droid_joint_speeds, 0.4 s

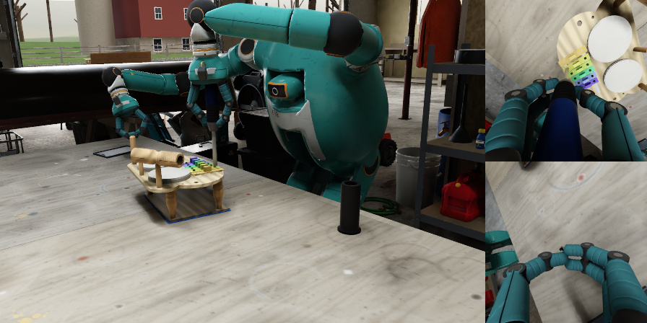R joints 49 64 -10 81 -81 97 -129, 502 -344 85, -4 57 -82, 81 -47 -37, 0, tips 0 -6 128, 12 5 130, -12 5 130. L joints 106 57 -65 89 -83 101 10, 536 163 208, -5 1 -100, 69 -72 -4, 17, tips 0 18 145, 12 -18 146, -12 -15 147. Torso joints 416. Base. Camera 1105 1008 383, -59 -76 -26, -79 62 -3

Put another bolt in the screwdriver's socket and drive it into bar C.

[-0.08, -0.21, 0.13, 0.14, 0.23, -0.06, 0.28, 1.00, 0.000, 0.000, 0.000, 0.000, 0.000, 0.000, 0.000, 0.000, 0.000, 0.00, -0.01, 0.00, -0.03, 0.00, 0.00, -0.02, 0.98, 0.000, 0.000, 0.000, 0.000, 0.000, 0.000, 0.000, 0.000, 0.000, 0.000, 0.000, 0.000, 0.000]
